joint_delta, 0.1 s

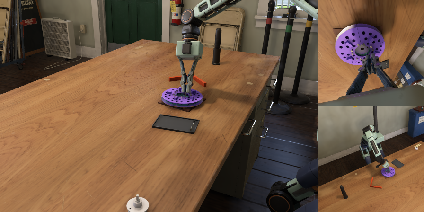R joints 37 60 29 69 -1 72 -112, 567 -97 66, -15 46 -87, -99 -12 10, 5. Torso joints 306. Base. Camera 156 946 509, 41 -81 -42, -89 -46 1

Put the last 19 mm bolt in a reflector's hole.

R504494501513500487497499 B500500500
